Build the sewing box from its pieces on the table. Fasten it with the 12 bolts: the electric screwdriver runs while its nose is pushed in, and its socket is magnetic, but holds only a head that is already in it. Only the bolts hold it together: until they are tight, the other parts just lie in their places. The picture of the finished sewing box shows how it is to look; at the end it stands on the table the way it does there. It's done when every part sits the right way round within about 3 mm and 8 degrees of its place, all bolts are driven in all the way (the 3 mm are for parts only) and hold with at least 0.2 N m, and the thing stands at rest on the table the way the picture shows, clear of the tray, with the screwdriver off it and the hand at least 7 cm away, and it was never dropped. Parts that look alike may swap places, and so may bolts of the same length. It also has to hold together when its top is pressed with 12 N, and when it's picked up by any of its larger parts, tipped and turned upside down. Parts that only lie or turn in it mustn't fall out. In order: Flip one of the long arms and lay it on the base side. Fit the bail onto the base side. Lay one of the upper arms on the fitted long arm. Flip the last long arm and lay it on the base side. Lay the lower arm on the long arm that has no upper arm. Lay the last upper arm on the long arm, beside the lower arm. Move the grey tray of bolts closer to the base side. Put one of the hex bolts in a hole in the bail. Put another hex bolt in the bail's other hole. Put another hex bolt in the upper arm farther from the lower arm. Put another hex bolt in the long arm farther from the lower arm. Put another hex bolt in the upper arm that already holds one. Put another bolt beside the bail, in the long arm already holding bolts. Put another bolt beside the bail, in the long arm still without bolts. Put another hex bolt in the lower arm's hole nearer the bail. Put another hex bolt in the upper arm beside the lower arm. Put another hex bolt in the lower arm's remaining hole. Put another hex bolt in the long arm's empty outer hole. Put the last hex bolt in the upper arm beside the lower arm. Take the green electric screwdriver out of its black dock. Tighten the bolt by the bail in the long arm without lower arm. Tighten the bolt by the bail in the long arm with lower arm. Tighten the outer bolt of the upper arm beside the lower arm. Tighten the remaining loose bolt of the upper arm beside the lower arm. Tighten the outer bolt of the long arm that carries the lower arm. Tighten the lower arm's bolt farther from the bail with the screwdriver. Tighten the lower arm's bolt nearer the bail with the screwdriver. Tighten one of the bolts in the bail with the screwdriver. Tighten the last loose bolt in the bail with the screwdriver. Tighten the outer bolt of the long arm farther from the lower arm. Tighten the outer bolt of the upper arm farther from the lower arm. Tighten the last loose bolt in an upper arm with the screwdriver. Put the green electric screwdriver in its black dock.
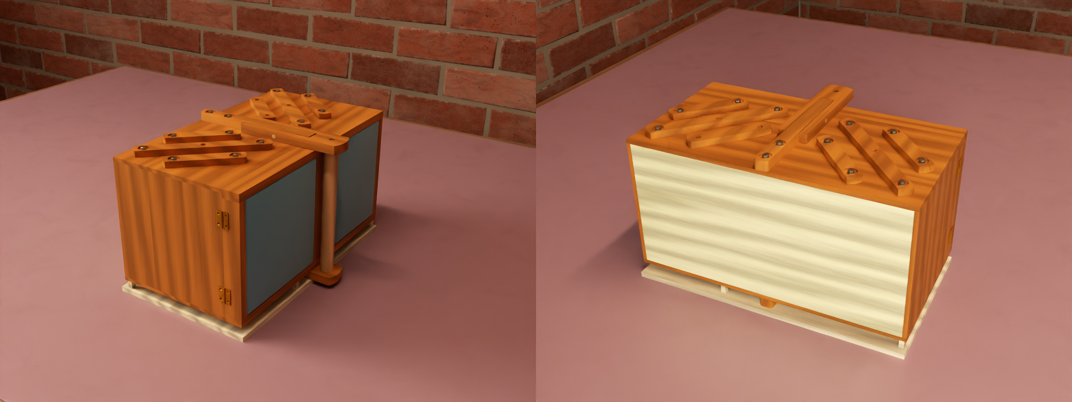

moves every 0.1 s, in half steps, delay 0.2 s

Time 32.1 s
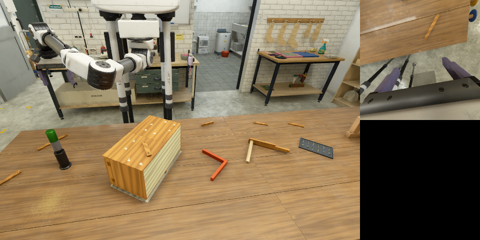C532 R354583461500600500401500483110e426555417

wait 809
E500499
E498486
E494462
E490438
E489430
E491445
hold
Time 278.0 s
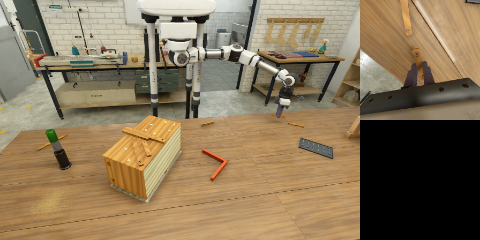C532 R652642492500600499469500405015e586562550

R465440490500552500500
R453426489500568500500e487454528
R445420487500576500500
R440418482500580502500e486452526
R439418478500580502500
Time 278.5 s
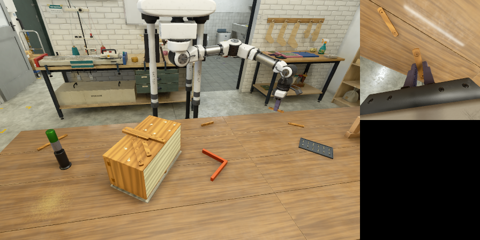C532 R644628490501600499432500427015e584555555

R435420477500580500500
R431424477500580500500e483462516
R429424475502580500500
R427428472502580502500
R426430470500580502500e491472503
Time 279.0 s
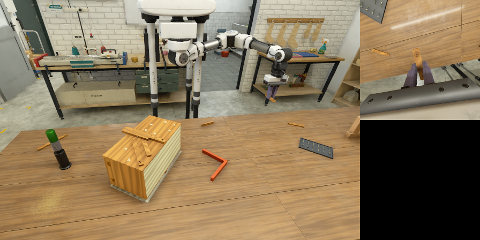C532 R625604483501600499400501500015e579541562

R426434468500580502500
R422436467500582500500e495476495
R418442467500582500500
R416444466500580500500e500484488
R417444464500580502500
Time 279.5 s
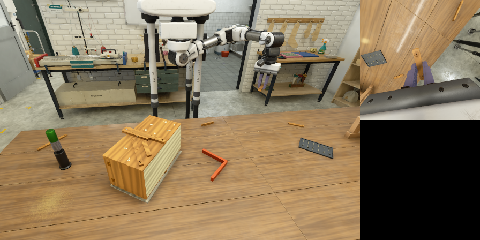C532 R606588476500600499423501563015e577536562

R417448464502580502500e506488475
R417452464502580500500
R417456463500580500500e510494463
R417458464500580502500
R415460462500580502500e514496452
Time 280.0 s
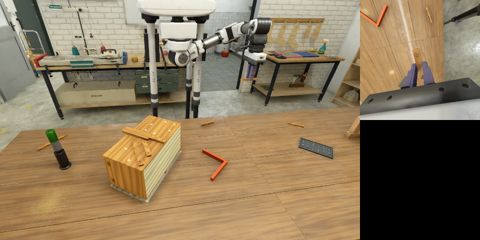C532 R581573466500600499494501600015e579532554

R413462460500580500500
R411464460500580502500e512496435
R409466459499580504500
R410470457496580510500e514510425
R408474457493578517500e511510429
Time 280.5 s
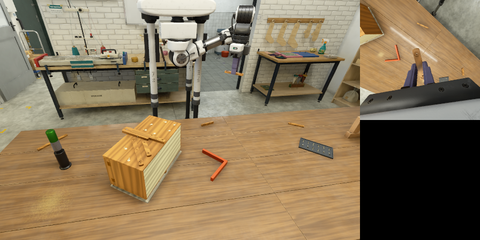C532 R558563455498600500564501577015e582532538

R409474459492576527500e504504438
R413472462492572535500e505516432
R421476463496566540500
R428482466499562544500e506554412
R434488469501558547500
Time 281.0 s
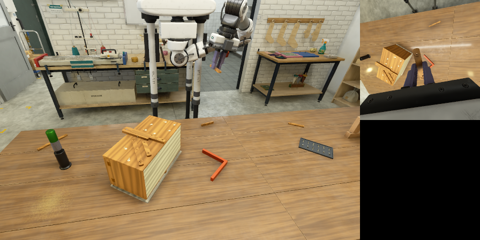C532 R534555445473596502595526518015e584536518

R438488472505552547500e492558410
R440490472507548548500
R443492475508544550500
R447494479508540550500
R452496482510536552500
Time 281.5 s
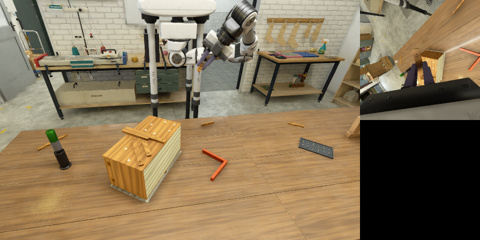C532 R519552438443578524576562480015e583549499

R461498490508532554500
R476498500503532555500
R494498515497530554500e465610466
R510500528492526553500e461620478
R516502529491518543500e465598490
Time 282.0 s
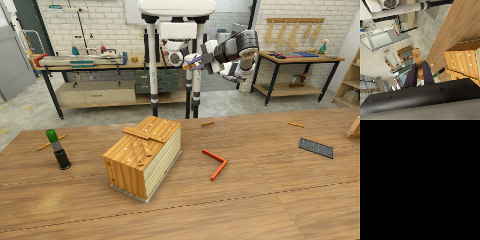C532 R509551436424539551523591465015e574577479

R515502523493512529500
R508500513496508515500
R503500505
hold
hold
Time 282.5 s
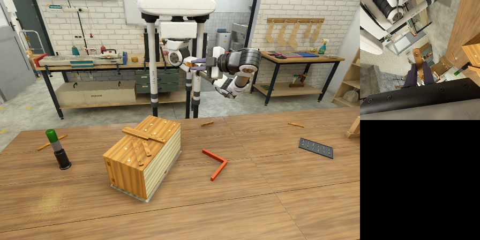C532 R512551441422524558497591458015e568592479

hold
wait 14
R493498493506496491500
R486496484515494480500
R474494470528488464500e509444483
R464494456538480449500
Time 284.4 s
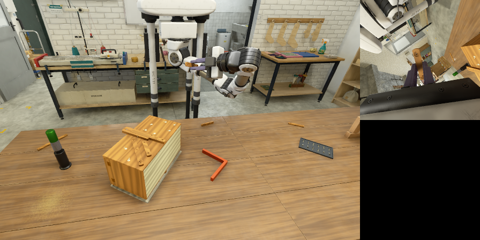C532 R511551439422526557504593463015e569589477

R454496446544472438500e504404474
R449500439549466433500
R447508437549460431500e486396471
R447514437549456431500
R447520441547452431500e472404473
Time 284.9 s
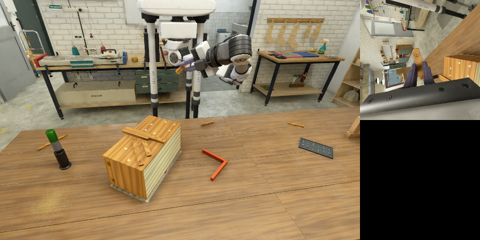C532 R499551425428545553558581511015e568565470

R445524441545448432500
R447524439543444436500e454418472
R449528439540440438500
R453532442538436437500
R453534442536434439500e443458467
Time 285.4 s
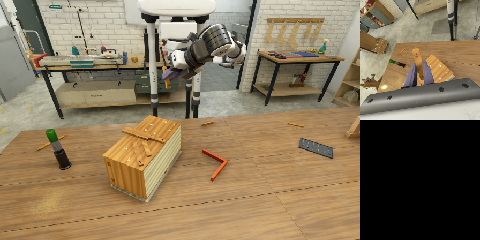C532 R485557409439566544571520568015e557542462

R455538442531432442500e443482463
R454540444529428446500
R456544446527424448500e442488469
R456546448524424449500
R457550451522422451500
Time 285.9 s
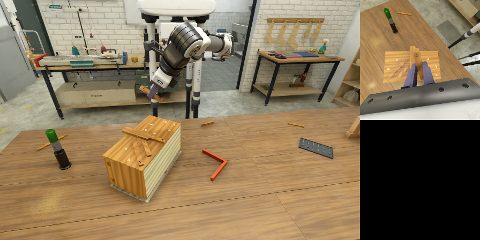C532 R473567394454583532512470595015e542535453

R459552453518418452500e443494475
R463556454513416456500
R464560456511414459500
R468562460508412463500
R469566465504412464500e447492488
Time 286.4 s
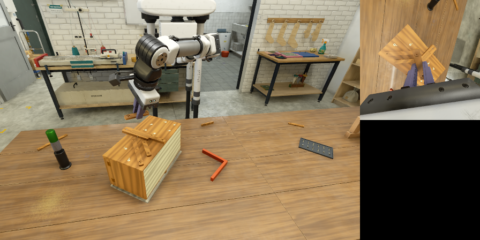C532 R462581381473594519432467566015e525534446

R472570469499410467500
R476570474497410469500
R481568479494416475500
R487562482491424478500
R492548489492442485500
